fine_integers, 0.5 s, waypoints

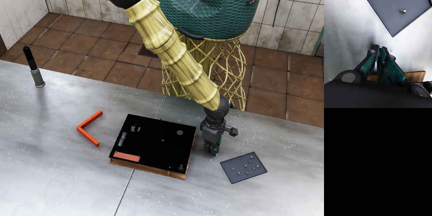R 506 -463 783, 5 1 -100, 29 -96 1, 7. Base. Camera 959 -1036 1762, -55 41 -73, 60 80 0
50555,-46305,78268,31040,4654,812,659,0,0,0

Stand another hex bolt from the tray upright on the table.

50529,-46310,78082,31040,4660,814,771,-1,2,-1
